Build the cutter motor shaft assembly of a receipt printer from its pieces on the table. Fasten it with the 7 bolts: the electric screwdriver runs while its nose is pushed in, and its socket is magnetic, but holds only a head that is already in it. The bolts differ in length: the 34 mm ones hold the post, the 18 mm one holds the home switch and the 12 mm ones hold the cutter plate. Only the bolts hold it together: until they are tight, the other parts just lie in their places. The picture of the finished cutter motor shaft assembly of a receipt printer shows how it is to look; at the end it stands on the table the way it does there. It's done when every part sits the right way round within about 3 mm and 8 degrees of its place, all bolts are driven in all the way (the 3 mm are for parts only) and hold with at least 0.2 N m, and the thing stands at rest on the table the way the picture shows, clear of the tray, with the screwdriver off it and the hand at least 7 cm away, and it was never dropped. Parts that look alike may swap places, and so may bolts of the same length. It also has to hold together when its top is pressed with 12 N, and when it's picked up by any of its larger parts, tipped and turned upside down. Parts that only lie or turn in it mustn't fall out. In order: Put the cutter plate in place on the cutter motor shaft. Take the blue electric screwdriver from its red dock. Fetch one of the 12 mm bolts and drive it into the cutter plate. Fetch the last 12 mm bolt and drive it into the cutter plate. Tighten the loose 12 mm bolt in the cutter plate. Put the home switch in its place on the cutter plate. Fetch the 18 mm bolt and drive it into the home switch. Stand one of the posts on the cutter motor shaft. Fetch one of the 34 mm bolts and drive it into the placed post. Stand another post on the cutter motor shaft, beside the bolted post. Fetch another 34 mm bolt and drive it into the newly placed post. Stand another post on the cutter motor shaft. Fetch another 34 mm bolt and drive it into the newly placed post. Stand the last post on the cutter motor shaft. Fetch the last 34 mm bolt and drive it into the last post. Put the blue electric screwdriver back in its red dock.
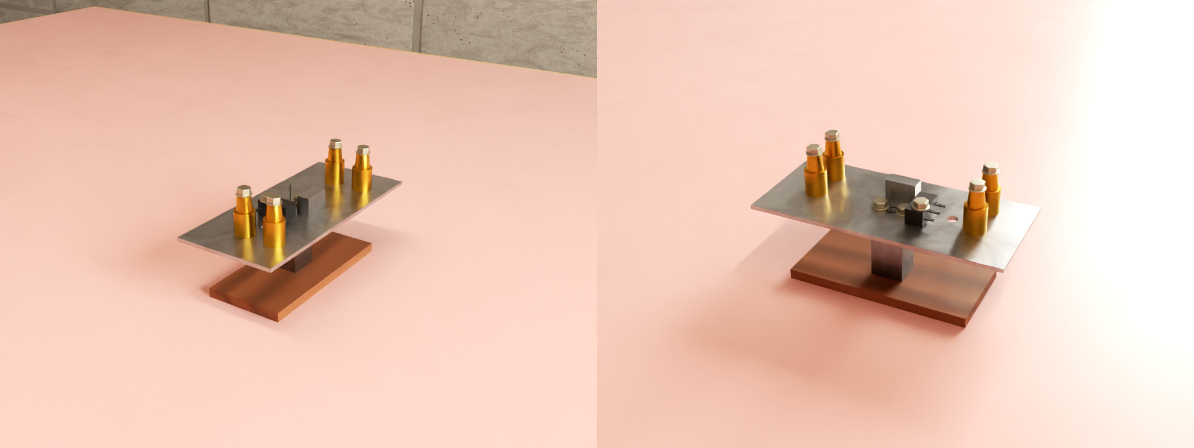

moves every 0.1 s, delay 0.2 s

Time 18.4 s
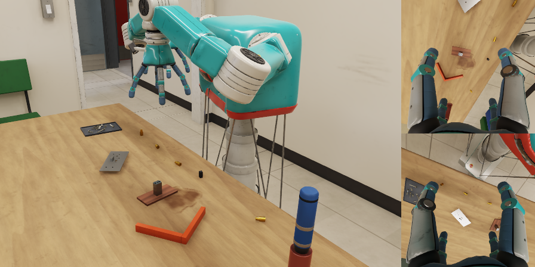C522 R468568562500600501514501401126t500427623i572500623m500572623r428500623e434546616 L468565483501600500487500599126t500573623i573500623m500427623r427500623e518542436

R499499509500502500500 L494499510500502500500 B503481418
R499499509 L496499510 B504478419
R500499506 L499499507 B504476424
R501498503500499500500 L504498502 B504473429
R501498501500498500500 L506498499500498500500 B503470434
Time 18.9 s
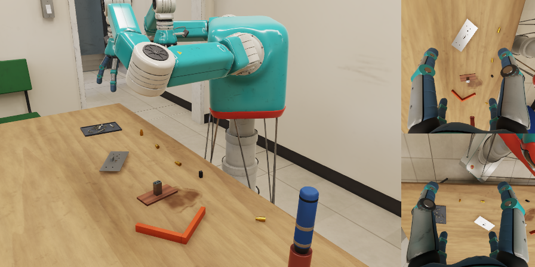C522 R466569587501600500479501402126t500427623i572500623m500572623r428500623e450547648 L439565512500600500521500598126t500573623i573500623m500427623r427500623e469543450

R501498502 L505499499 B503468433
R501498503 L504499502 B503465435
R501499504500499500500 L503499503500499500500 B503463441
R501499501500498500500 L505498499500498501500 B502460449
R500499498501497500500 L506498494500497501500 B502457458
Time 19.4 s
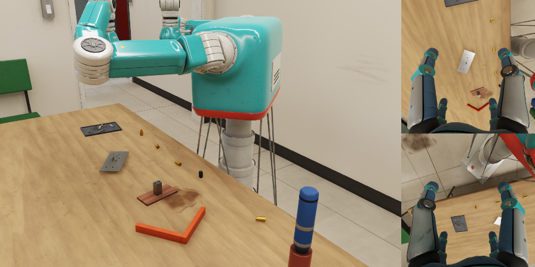C522 R470568607501600500453501412126t500427623i572500623m500572623r428500623e473547669 L423565542500600500547500588126t500573623i573500623m500427623r427500623e431543474

R500498497501497500500 L507498491500497500500 B501455461
R499498499500497500500e500496501 L506499494500497499500 B500453468
R499499499500497500500 L505499493500497500500 B500452473
R500498498500498500500 L505498493 B500450475
R500499499500498500500 L504498494500498500500 B499448487
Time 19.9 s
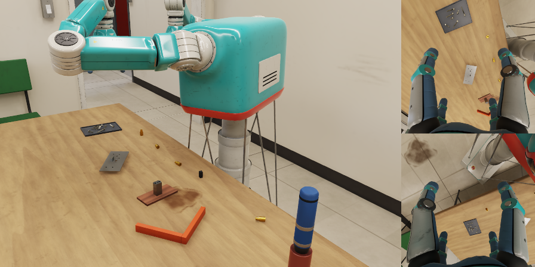C522 R474568618501600501440501420126t500427623i572500623m500572623r428500623e491546679 L418565561500600500560500580126t500573623i573500623m500427623r427500623e409542495

R497499496500496500500 L503499490500496500500 B498447497
R498497492 L504498485500496500500 B498447495
R501498495500498501500 L504498492 B497447495
R499500501 L502499498500499500500 B490446503
R499499497500499500500 L502499494 B478447500
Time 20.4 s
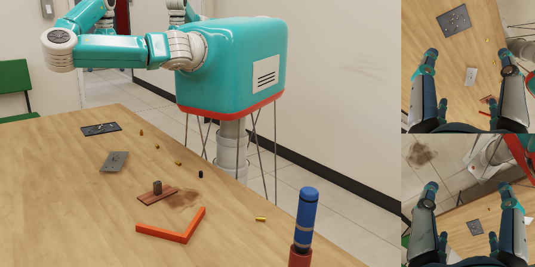C522 R475568620501600501439501421126t500427623i572500623m500572623r428500623e498546681 L417565564499600500562501579126t500573623i573500623m500427623r427500623e403541501

R506496496501501500500 L504497498501501500500 B464451476
R509498505500503500500 L501497512500503500500 B454452473
R505499507500504500500 L498498514500503500500 B446453473
L498499505500502500500 B439455473
R502498496 L500498498 B435456473
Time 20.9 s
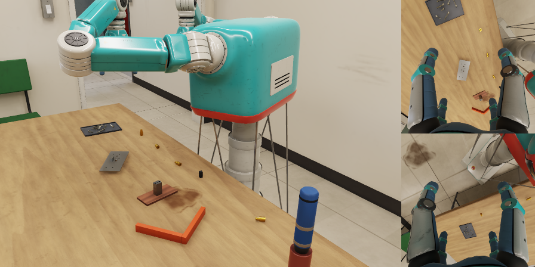C522 R487569611501600500442501419126t500427623i572500623m500572623r428500623e504546673 L431565553500600500559500581126t500573623i573500623m500427623r427500623e417541489

R502498496 L501498497 B434457474
R498499499 L498499499 B435458474
R498499498 L498499497 B440459474
R498499497 B448460474
R498499498 L499499498 B457461474
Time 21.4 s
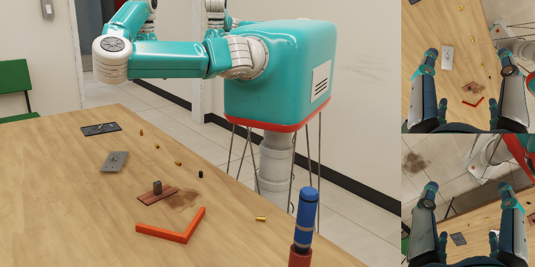C522 R513568591501600501441501420126t500427623i572500623m500572623r428500623e531546655 L457565535500600500560500580126t500573623i573500623m500427623r427500623e444542472

R497499499 L497499498 B468461474
B481461474
R498499499 L498499499 B491461477
R497499499499499500500 L499499497 B495461488
R495499493500497500500 L501499486500497500500 B496461508
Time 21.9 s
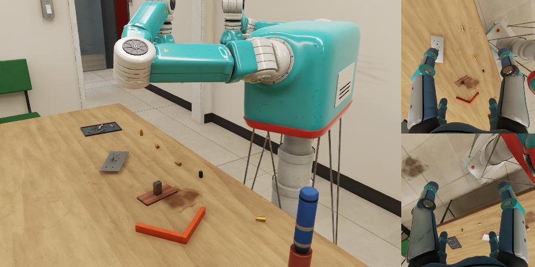C522 R526568583501600501439501421126t500427623i572500623m500572623r428500623e546546645 L469565527500600500561500579126t500573623i573500623m500427623r427500623e458542462

R494497485501494500500e492502487 L505498474501494501500 B496460523
R493498483500493500500 L506498472500493501500 B496461533
R493499487500494500500 L505499477500495500500 B496463538
R493500490500496500500 L503499483500496499500 B496464546
R495498489500497501500 L503498483500496500500 B496465555
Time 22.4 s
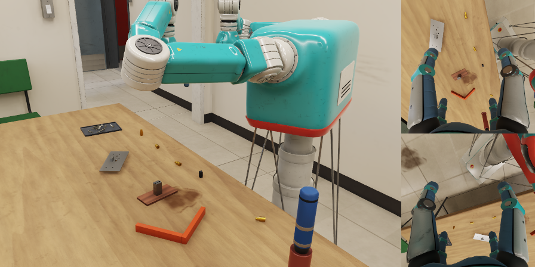C522 R521568574501600501451501413126t500427623i572500623m500572623r428500623e540546639 L472565511499600500549501587126t500573623i573500623m500427623r427500623e467539447

R498498488500497501500 L505498484500497500500 B496467555
R498498491500498500500e497502491 L503498488500498500500 B496470555
R496499493500498500500 L501499490500498500500 B496471565
R498498489500497500500 L504499487500498500500 B497473573
R500498488500497500500 L507498486500497500500 B497476573
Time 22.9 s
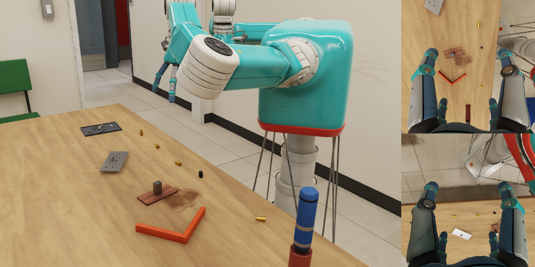C522 R515569556501600501477501403126t500427623i572500623m500572623r428500623e521545623 L486565482500600500524500597126t500573623i573500623m500427623r427500623e500535418

R499499491 L504498489e521484493 B498479575
R498499491500499500500 L503499490 B499481582
R500499490500498500500 L505499489500498500500 B499483587
R503498490 L507498490e526474502 B500486585
R502498494 L503498494 B500489578
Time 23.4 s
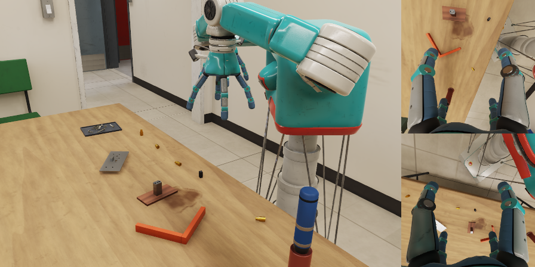C522 R516568532501600501510501400126t500427623i572500623m500572623r428500623e503544599 L513566452500600500491500600126t500573623i573500623m500427623r427500623e552527399

R499499497 L497498496 B501491580
R500499495 L499499495 B502493580
R501498496 L500499496500501500500 B503495577
R501498499499501500500 L498498498e499500500 B503498571
R499499499499502500500 L495499498500502500500 B504500568
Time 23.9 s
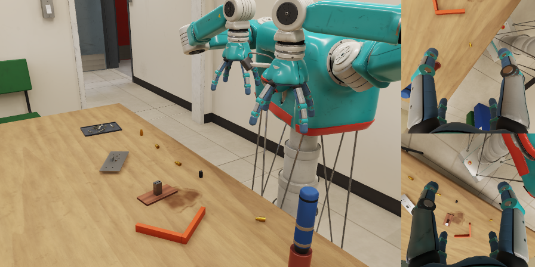C522 R525568511500600502539501408126t500427623i572500623m500572623r428500623e493543572 L545565434500600500462500592126t500573623i573500623m500427623r427500623e605519401

R499499499500502500500 L494499498 B504501563
R499499500500502500500 L494499498500502499500 B502502558
R499498502500503500500 L493498500500502500500 B502504549
R498498503500503500500 L490498500500503500500 B502506540
R495499503500503500500 L487499498500504500500 B501507533
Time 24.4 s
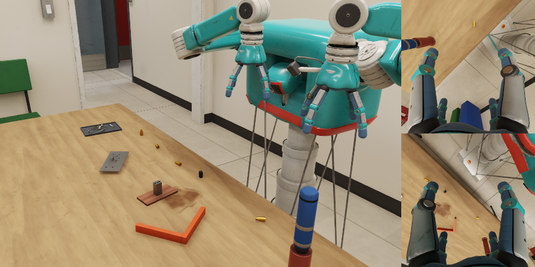C522 R532568499500600501556501417126t500427623i572500623m500572623r428500623e488544550 L567565428500600500445500583126t500573623i573500623m500427623r427500623e634522408

R495499505500503500500 L487499500500504500500 B500508526
R497498506500504500500 L488498501499503500500 B500509517
R496498505500504500500 L487498501500503500500e477518490 B500510509
R496499505500504500500 L487498501500503500500 B505511503
R497499505500503500500 L489499501500503500500 B518511500
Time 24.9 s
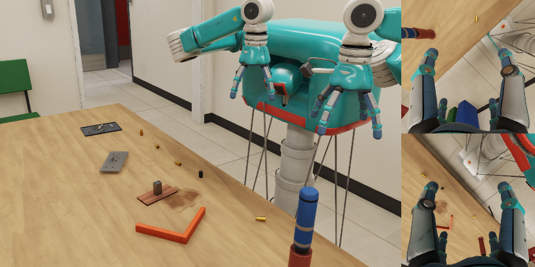C522 R534568497500600501558501419126t500427623i572500623m500572623r428500623e485544541 L570565426500600500442500581126t500573623i573500623m500427623r427500623e639531409

R496499503500502500500 L489499500500503500500 B533511490
R490500502501503500500 L482501498500504500500e479512493 B542509479
R488500505501504500500e494502506 L481500501500504499500 B542508478
R497499507500503500500 L491498504e485506497 B534508477
R503498507 L499497505500501500500 B520508476
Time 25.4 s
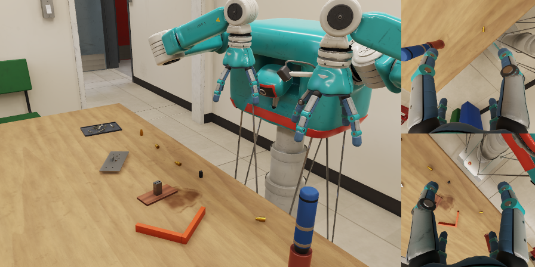C522 R519568488500600501557501418126t500427623i572500623m500572623r428500623e472544532 L555565417500600500444500583126t500573623i573500623m500427623r427500623e623538400

R502495505 L499496504
L501498504
R503499499500498500500 L509499501500498501500
R505499495500497500500 L513499499500497501500
R505499496 L511499499500498500500
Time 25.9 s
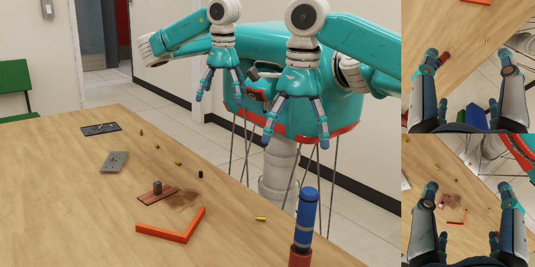C522 R512568488500600501552501415126t500427623i572500623m500572623r428500623e463546531 L543565414500600500449500586126t500573623i573500623m500427623r427500623e605539391

R503499499500499500500 L506499500
L503499500500499500500
R501499500500499500500
L502498501
hold
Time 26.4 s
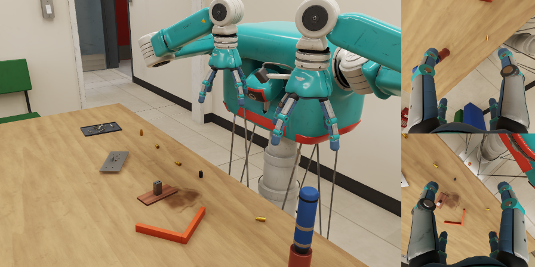C522 R513568486500600501554501416126t500427623i572500623m500572623r428500623e464545530 L547565414500600500446500584126t500573623i573500623m500427623r427500623e611538392

L500499500 B500500500
hold
hold
R498500502500501500500t500506500i494500500m500494500r506500500
R491503504500504500500t500512500i488500500m500488500r512500500e491496510
